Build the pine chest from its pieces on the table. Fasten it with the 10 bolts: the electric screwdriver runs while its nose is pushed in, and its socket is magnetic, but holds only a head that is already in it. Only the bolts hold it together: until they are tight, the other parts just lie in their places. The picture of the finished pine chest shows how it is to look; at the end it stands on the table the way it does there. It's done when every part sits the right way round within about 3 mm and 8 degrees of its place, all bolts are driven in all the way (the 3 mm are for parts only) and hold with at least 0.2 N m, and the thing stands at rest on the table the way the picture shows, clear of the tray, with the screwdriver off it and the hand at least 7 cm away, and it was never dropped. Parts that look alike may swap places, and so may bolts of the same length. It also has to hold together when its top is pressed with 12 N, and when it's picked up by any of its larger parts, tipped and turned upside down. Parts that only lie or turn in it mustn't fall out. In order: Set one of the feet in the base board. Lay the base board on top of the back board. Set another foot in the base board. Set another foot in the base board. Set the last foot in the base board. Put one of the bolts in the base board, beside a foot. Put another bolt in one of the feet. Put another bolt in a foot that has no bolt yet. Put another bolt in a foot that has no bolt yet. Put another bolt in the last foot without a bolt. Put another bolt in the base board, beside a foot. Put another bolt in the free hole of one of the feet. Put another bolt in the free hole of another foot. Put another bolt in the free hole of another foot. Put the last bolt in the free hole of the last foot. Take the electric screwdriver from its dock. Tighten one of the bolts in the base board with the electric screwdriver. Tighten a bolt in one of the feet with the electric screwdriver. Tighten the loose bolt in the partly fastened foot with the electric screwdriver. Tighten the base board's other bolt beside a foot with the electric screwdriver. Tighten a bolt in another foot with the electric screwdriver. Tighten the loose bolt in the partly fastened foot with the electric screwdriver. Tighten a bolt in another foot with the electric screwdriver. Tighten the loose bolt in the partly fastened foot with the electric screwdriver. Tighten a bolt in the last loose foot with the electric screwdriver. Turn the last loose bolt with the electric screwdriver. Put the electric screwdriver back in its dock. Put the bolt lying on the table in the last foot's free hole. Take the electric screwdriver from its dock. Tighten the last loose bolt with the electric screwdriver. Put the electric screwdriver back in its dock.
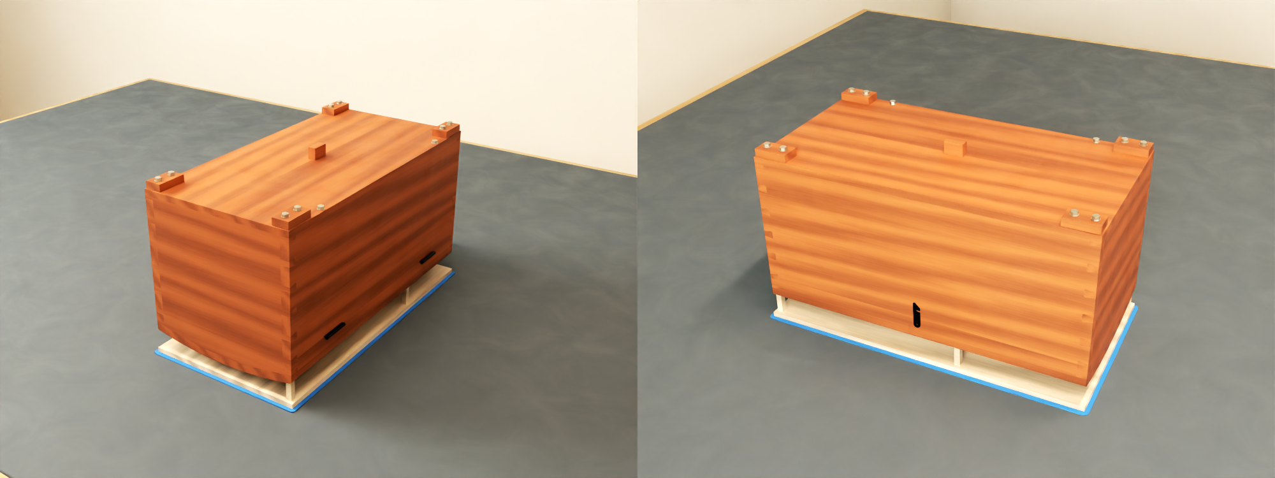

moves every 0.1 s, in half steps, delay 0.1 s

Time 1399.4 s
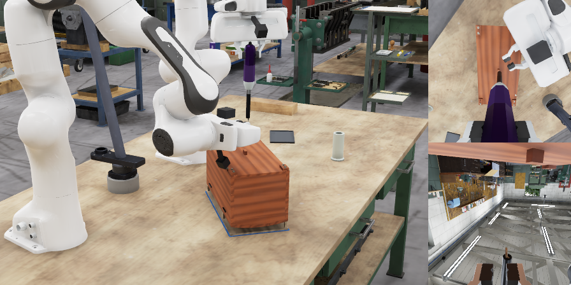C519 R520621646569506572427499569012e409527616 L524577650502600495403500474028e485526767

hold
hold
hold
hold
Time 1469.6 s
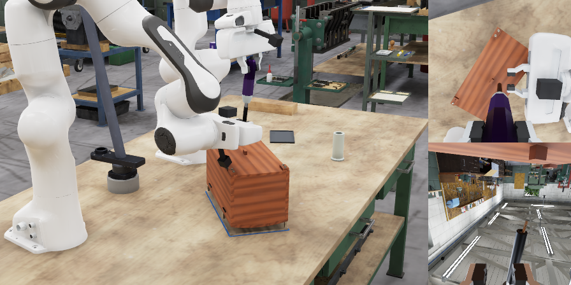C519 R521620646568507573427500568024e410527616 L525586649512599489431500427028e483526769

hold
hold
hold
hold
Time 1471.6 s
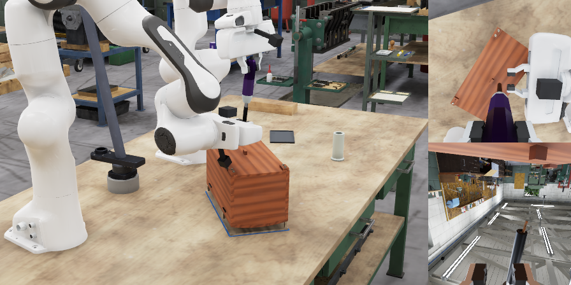C519 R521620646568507573427500568024e410527616 L525586649512599489431500427028e483526769

hold
hold
hold
hold
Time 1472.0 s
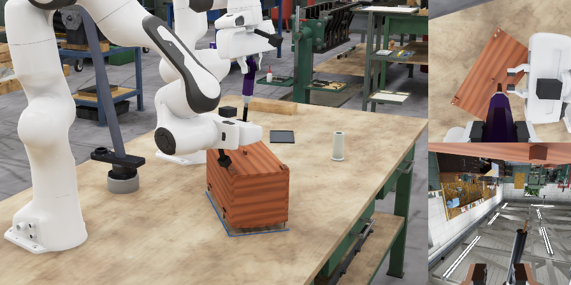C519 R521620646568507573427500568024e410527616 L525586649512599489431500427028e483526769

hold
hold
hold
hold
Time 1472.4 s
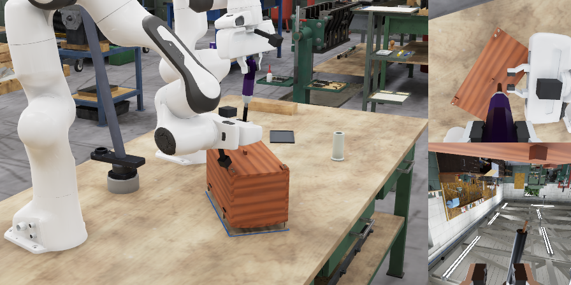C519 R521620646568507573427500568024e410527616 L525586649512599489431500427028e483526769

hold
hold
hold
hold
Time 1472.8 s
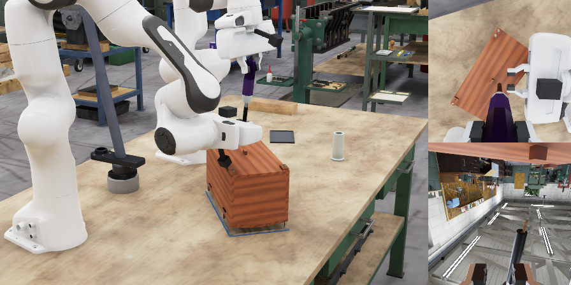C519 R521620646568507573427500568024e410527616 L525586649512599489431500427028e483526769

hold
hold
hold
hold
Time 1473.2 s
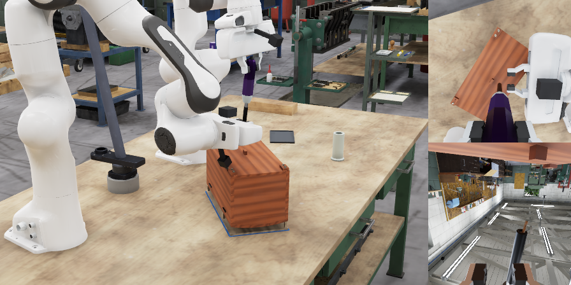C519 R521620646568507573427500568024e410527616 L525586649512599489431500427028e483526769

hold
hold
hold
hold
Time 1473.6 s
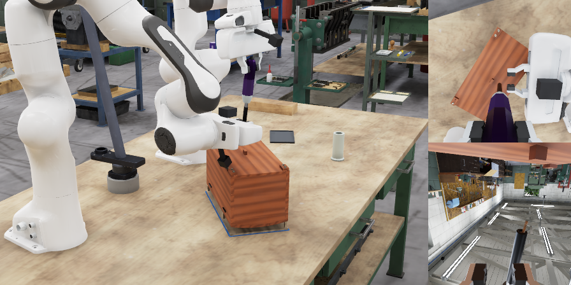C519 R521620646568507573427500568024e410527616 L525586649512599489431500427028e483526769

hold
hold
hold
hold
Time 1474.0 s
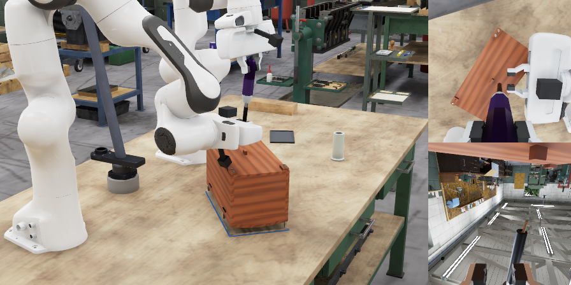C519 R521620646568507573427500568024e410527616 L525586649512599489431500427028e483526769

hold
hold
hold
hold
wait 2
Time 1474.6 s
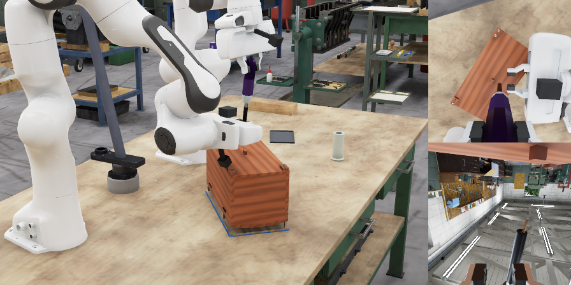C519 R521620646568507573427500568024e410527616 L525586649512599489431500427028e483526769

hold
hold
hold
hold
hold
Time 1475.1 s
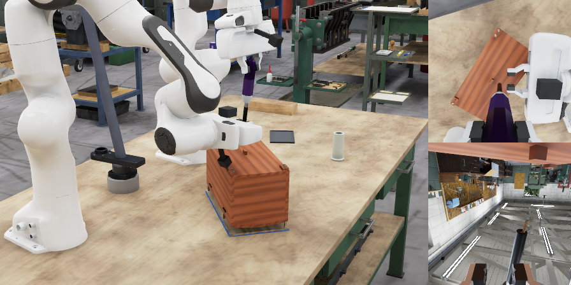C519 R521620646568507573427500568024e410527616 L525586649512599489431500427028e483526769

hold
hold
hold
hold
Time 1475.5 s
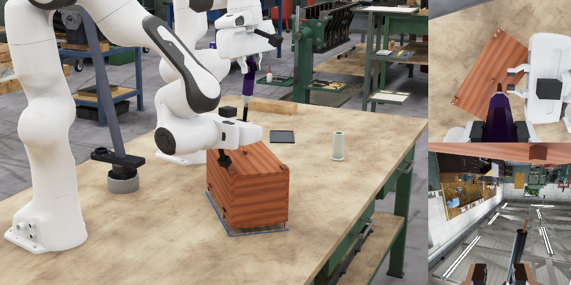C519 R521620646568507573427500568024e410527616 L525586649512599489431500427028e483526769

hold
hold
hold
hold
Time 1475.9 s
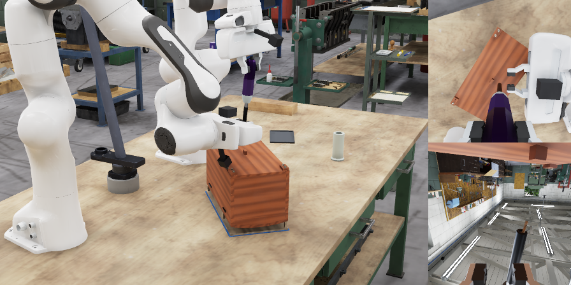C519 R521620646568507573427500568024e410527616 L525586649512599489431500427028e483526769

hold
hold
hold
hold
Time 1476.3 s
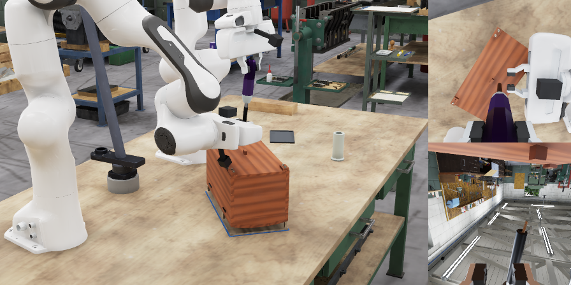C519 R521620646568507573427500568024e410527616 L525586649512599489431500427028e483526769

hold
hold
hold
hold
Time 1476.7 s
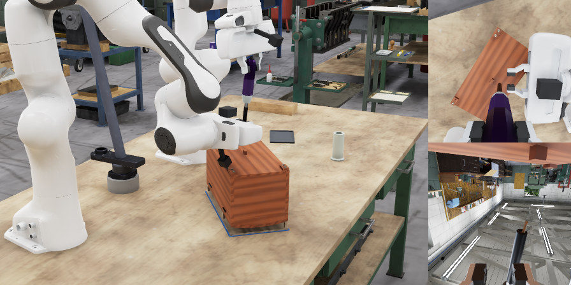C519 R521620646568507573427500568024e410527616 L525586649512599489431500427028e483526769

hold
hold
hold
hold
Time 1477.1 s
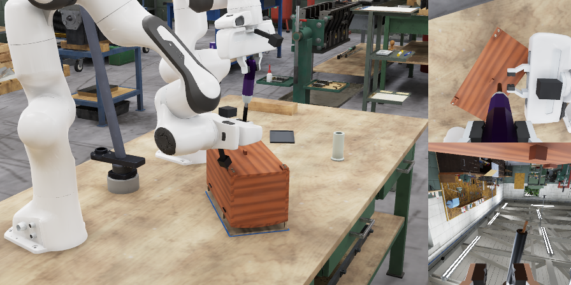C519 R521620646568507573427500568024e410527616 L525586649512599489431500427028e483526769

hold
hold
hold
hold
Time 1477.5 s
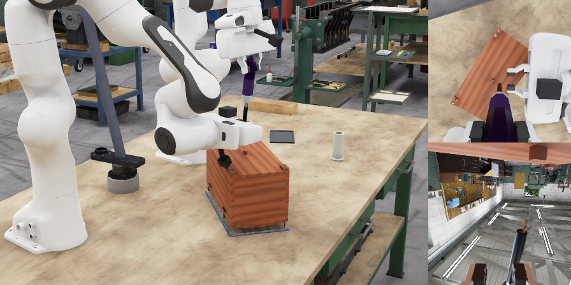C519 R521620646568507573427500568024e410527616 L525586649512599489431500427028e483526769

hold
hold
hold
hold
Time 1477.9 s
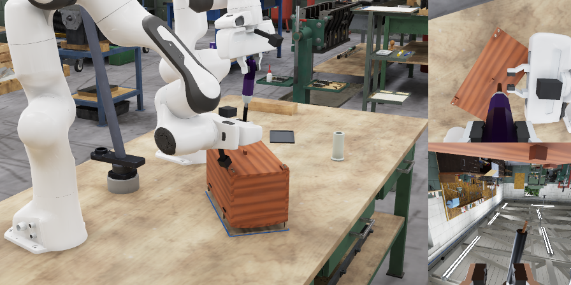C519 R521620646568507573427500568024e410527616 L525586649512599489431500427028e483526769

hold
hold
hold
hold
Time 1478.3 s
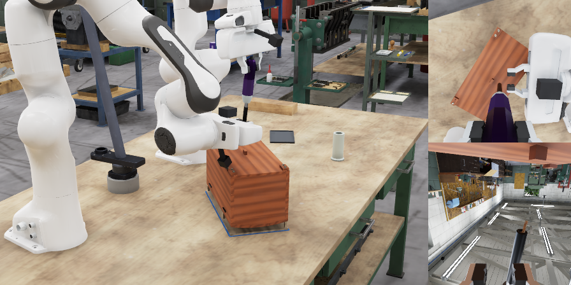C519 R521620646568507573427500568024e410527616 L525586649512599489431500427028e483526769

hold
hold
hold
hold
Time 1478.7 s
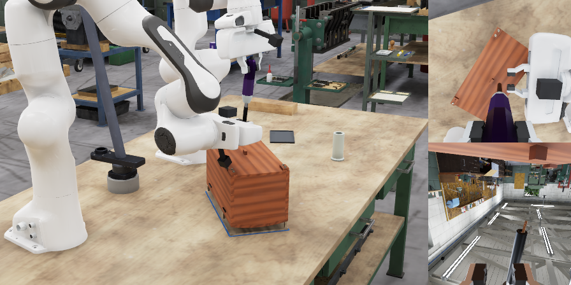C519 R521620646568507573427500568024e410527616 L525586649512599489431500427028e483526769

hold
hold
hold
hold
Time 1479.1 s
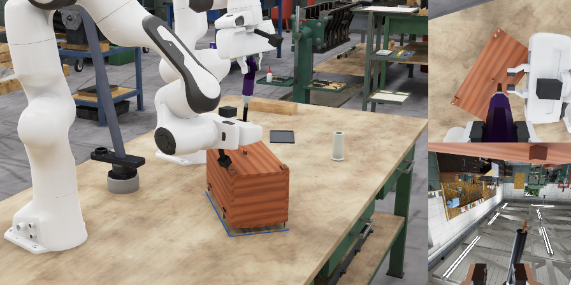C519 R521620646568507573427500568024e410527616 L525586649512599489431500427028e483526769

hold
hold
hold
hold
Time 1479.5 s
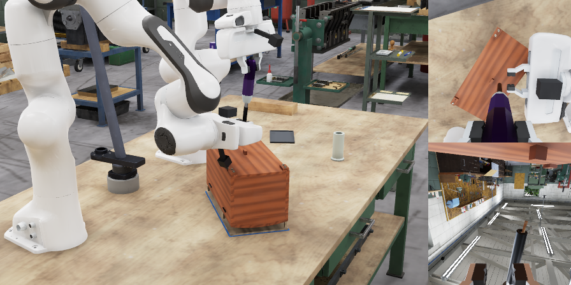C519 R521620646568507573427500568024e410527616 L525586649512599489431500427028e483526769

hold
hold
hold
hold
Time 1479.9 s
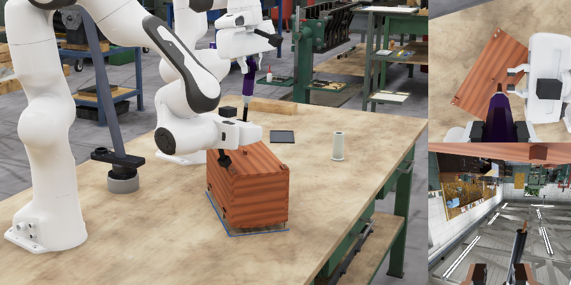C519 R521620646568507573427500568024e410527616 L525586649512599489431500427028e483526769

hold
hold
hold
hold
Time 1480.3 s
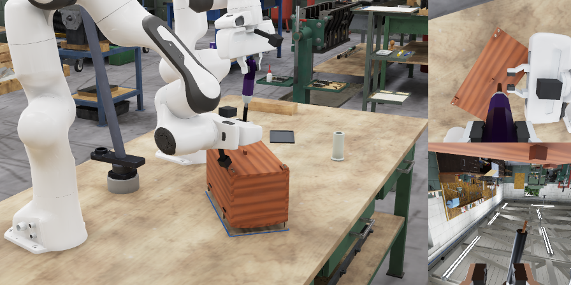C519 R521620646568507573427500568024e410527616 L525586649512599489431500427028e483526769

hold
hold
hold
hold
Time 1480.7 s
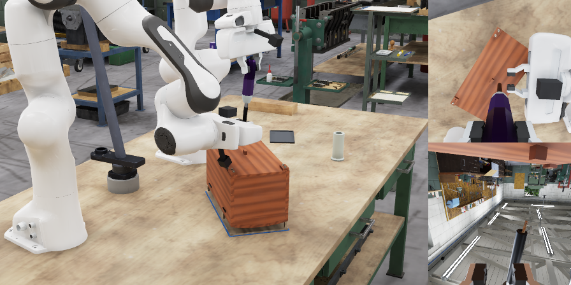C519 R521620646568507573427500568024e410527616 L525586649512599489431500427028e483526769

hold
L500500500499500499500
L500502500497500497500
L501504499493500493500
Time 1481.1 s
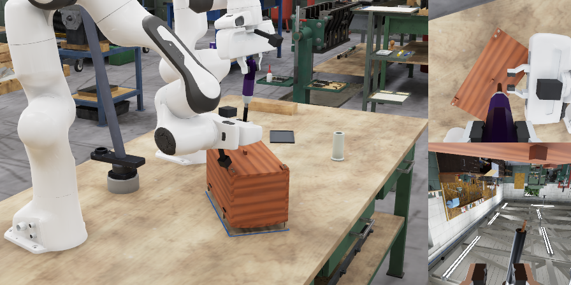C519 R521620646568507573427500568024e410527616 L525586649513598488431500427028e483526770

L503508500491500490500
L503510500491500490500
L501506499492500494500
L500502500495502497500
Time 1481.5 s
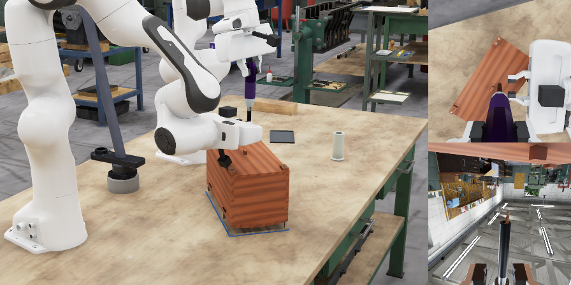C519 R521620646568507573427500568024e410527616 L526588649519597482432500427028e481526772

L500500500497502497500
hold
hold
hold
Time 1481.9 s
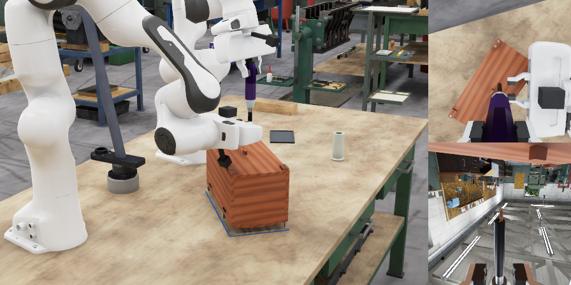C519 R521620646568507573427500568024e410527616 L526589649520596481431500428028e481526773

hold
hold
hold
hold
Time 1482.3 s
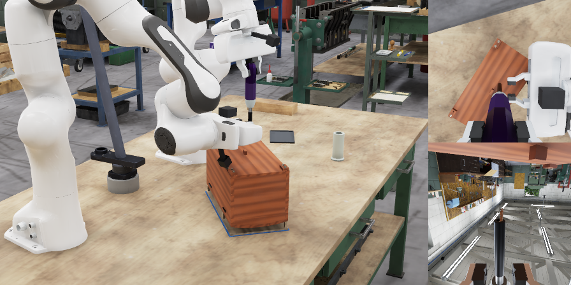C519 R521620646568507573427500568024e410527616 L526589649520596481431500428028e481526773

hold
hold
hold
hold
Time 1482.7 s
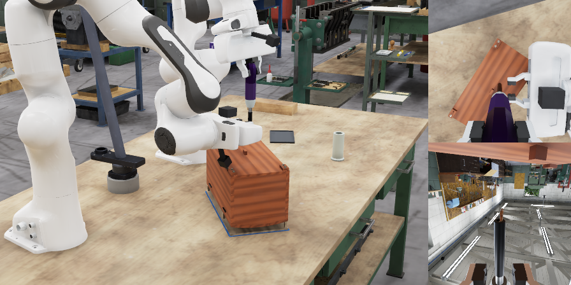C519 R521620646568507573427500568024e410527616 L526589649520596481431500428028e481526773

hold
hold
hold
hold
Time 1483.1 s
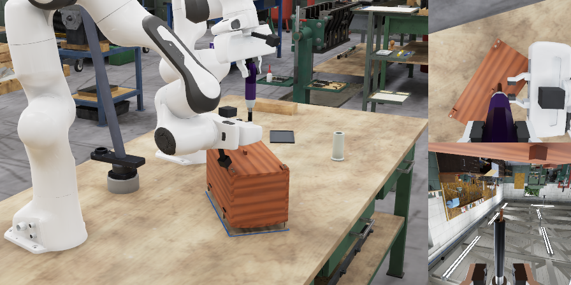C519 R521620646568507573427500568024e410527616 L526589649520596481431500428028e481526773

hold
hold
hold
hold
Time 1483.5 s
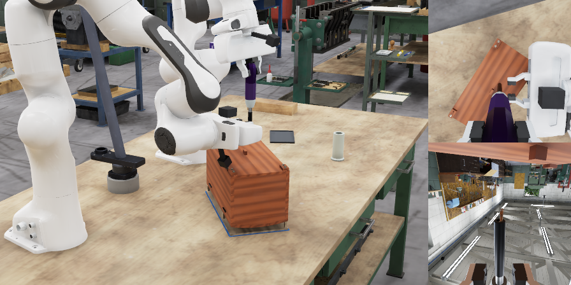C519 R521620646568507573427500568024e410527616 L526589649520596481431500428028e481526773

hold
hold
hold
hold
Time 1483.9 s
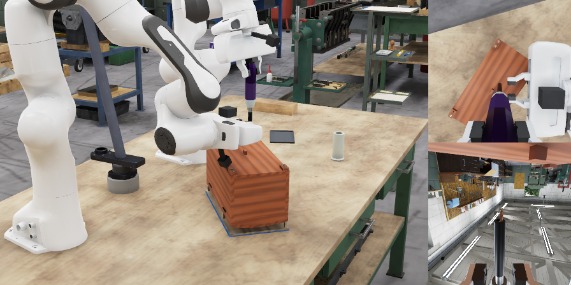C519 R521620646568507573427500568024e410527616 L526589649520596481431500428028e481526773

hold
hold
hold
hold
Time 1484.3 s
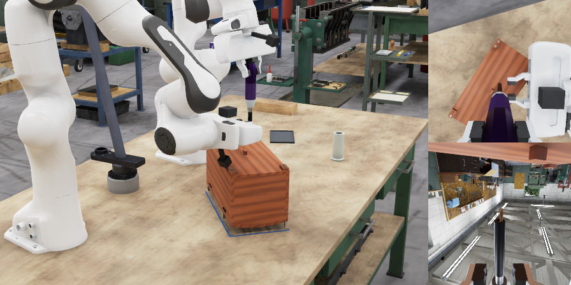C519 R521620646568507573427500568024e410527616 L526589649520596481431500428028e481526773

hold
hold
hold
hold
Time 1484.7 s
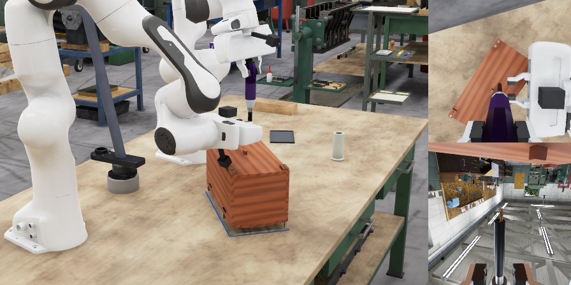C519 R521620646568507573427500568024e410527616 L526589649520596481431500428028e481526773

hold
hold
hold
hold
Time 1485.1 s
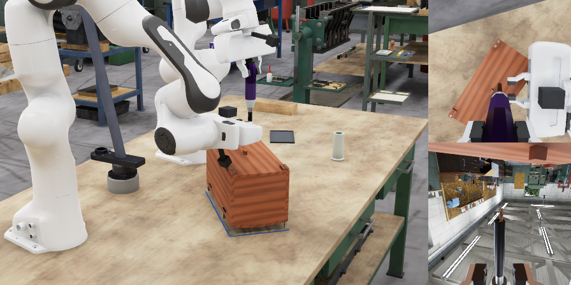C519 R521620646568507573427500568024e410527616 L526589649520596481431500428028e481526773

hold
R501500501
R503500503
R507502507
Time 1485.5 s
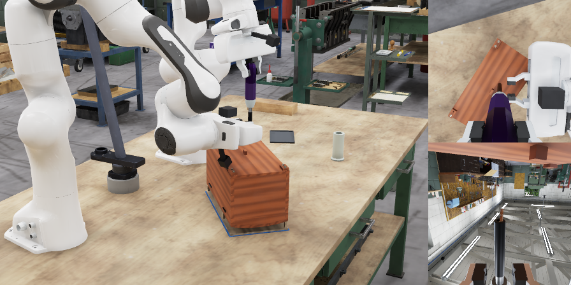C519 R522620647568507573427500568024e410527616 L526589649520596481431500428028e481526773

R508502509
R509502510
R509500510
R509500510
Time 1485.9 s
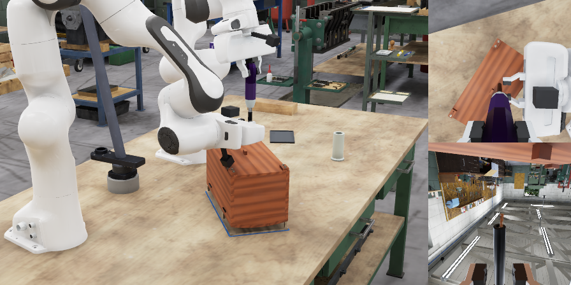C519 R524621649568507573427500568024e412527616 L526589649520596481431500428028e481526773

R509500508
R509502508
R507502507
R504500507
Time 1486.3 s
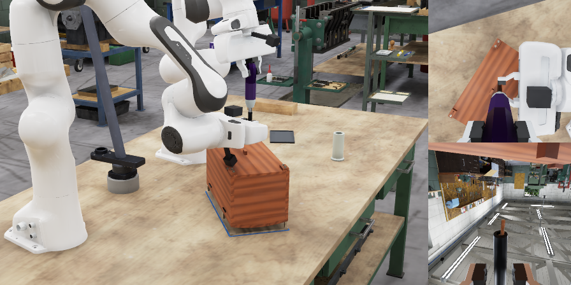C519 R525621651568507573427500568024e414527617 L526589649520596481431500428028e481526773

R503500503
R501500501
hold
hold
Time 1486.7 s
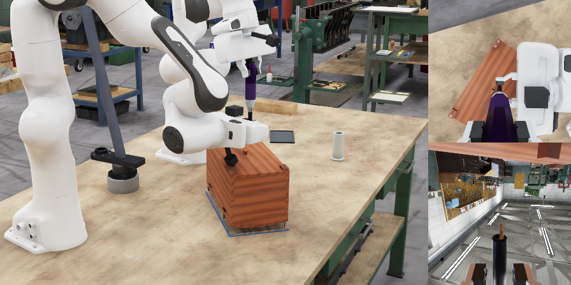C519 R526621651568507573427500568024e414527617 L526589649520596481431500428028e481526773

R500500500500500500476
hold
hold
hold
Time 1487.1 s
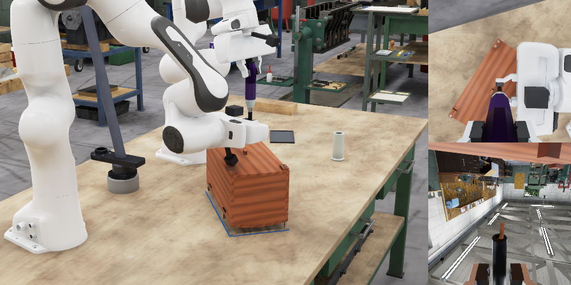C519 R526621651568507573427500568011e414527617 L526589649520596481431500428028e481526773

hold
hold
hold
hold
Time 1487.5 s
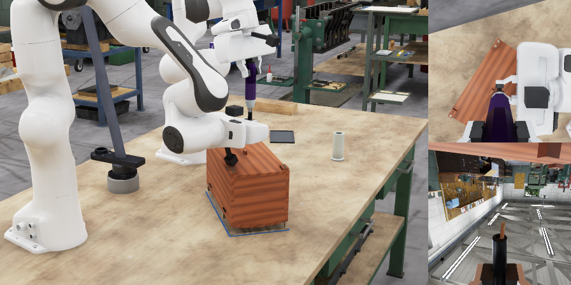C519 R526621651568507573427500568011e414527617 L526589649520596481431500428028e481526773

hold
hold
hold
hold
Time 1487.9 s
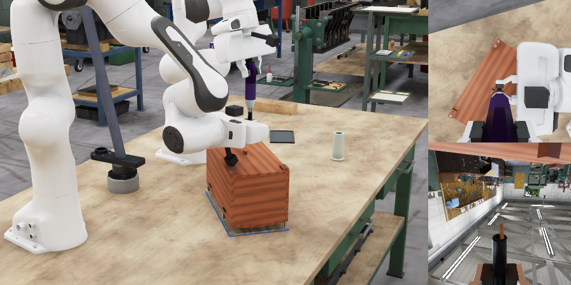C519 R526621651568507573427500568011e414527617 L526589649520596481431500428028e481526773

hold
hold
hold
hold
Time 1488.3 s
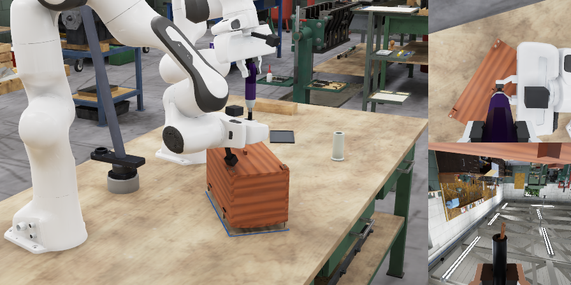C519 R526621651568507573427500568011e414527617 L526589649520596481431500428028e481526773

hold
hold
hold
hold
